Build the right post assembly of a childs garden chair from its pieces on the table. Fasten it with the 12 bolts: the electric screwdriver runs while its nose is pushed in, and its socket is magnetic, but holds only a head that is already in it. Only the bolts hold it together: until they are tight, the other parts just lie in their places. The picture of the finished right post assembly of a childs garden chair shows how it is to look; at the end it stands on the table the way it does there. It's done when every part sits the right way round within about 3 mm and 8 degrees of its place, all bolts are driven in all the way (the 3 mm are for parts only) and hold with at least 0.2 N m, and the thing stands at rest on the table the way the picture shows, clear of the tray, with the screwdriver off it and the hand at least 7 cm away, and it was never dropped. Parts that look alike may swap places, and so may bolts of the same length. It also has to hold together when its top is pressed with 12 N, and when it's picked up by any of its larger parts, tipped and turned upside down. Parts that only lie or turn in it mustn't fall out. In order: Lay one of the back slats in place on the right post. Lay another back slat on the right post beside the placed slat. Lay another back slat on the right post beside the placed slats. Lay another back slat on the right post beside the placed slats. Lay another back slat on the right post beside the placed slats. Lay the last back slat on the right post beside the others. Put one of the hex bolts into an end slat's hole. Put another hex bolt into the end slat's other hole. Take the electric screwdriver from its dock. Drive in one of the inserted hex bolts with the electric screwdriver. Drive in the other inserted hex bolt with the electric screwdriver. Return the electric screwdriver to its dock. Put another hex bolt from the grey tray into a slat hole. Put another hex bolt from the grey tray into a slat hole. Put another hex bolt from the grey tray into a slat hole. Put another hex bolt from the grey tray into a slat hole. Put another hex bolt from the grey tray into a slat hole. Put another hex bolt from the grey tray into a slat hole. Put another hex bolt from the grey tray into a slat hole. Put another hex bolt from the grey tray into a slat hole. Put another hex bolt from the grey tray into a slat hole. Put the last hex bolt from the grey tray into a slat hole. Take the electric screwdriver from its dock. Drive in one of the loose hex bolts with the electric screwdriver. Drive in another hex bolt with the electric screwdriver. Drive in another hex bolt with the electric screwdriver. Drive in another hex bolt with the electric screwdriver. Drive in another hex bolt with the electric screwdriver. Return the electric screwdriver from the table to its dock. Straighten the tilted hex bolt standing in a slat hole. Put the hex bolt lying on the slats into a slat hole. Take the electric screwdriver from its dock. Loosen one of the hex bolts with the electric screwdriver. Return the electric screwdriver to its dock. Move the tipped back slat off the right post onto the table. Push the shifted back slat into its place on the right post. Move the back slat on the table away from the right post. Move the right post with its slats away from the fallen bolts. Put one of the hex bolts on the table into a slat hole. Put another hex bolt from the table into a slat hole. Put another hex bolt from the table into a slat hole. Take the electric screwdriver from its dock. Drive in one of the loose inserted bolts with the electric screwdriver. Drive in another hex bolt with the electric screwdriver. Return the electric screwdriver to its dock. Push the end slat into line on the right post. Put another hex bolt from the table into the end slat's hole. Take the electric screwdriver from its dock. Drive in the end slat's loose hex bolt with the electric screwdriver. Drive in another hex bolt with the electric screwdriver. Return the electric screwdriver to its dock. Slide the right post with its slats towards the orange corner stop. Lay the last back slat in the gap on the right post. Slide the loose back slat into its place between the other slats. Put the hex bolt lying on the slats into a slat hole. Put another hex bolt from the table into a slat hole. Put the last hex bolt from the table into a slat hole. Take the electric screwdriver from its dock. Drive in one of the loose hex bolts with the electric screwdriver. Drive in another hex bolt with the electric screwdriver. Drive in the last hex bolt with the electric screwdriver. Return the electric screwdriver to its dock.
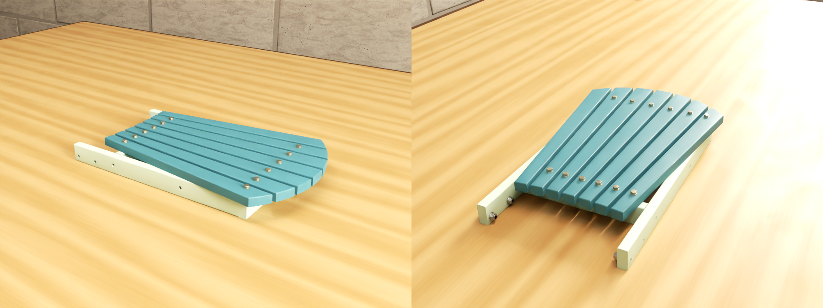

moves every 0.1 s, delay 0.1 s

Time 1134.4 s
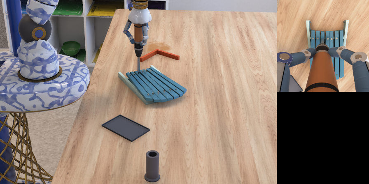C529 R501681684496600507600504493029t500476645i520509645m483514644e449571643

hold
hold
hold
hold
hold
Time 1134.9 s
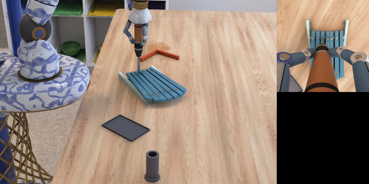C529 R501681684496600507600504493029t500476645i520509645m483514644e449571643

hold
hold
hold
hold
hold
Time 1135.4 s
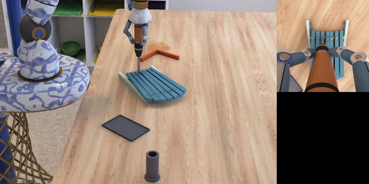C529 R501681684496600507600504493029t500476645i520509645m483514644e449571643

hold
hold
hold
hold
Rt500520491
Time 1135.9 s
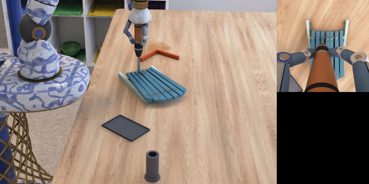C529 R501681684496600507600504493029t500476645i520509645m483514644e449571643

hold
hold
hold
hold
hold
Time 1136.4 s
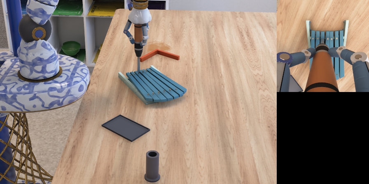C529 R501681684496600507600504493029t500476646i520509645m483514644e449571643

hold
hold
hold
hold
hold
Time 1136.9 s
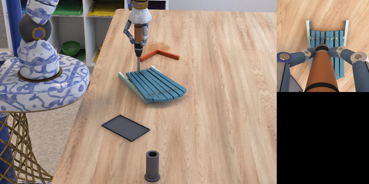C529 R501682684496600507600504493029t500476646i520509645m483514644e449571643

hold
R499499501
hold
hold
hold
hold
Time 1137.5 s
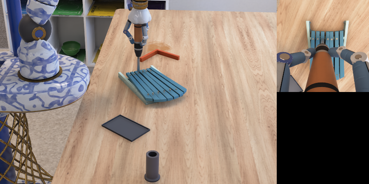C529 R501682685496600507600504493029t500476646i520509645m483514644e449571643

hold
hold
hold
hold
hold
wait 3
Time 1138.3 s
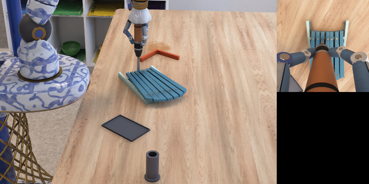C529 R501682685496600507600504493029t500476646i520509645m483514644e449571643

hold
hold
hold
hold
hold
hold
